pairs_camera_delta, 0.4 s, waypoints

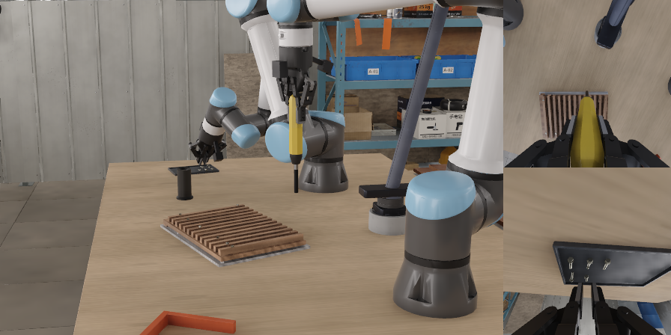R -160 -32 2331, -27 64 72, -90 10 -43, 12. L 102 -127 1610, 3 97 24, 50 19 -85, 29. Camera 539, 0 -97 -23

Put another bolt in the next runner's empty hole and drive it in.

R: position x=+0 y=+14 z=+3 | L: position x=+0 y=-1 z=+0 grip=-9
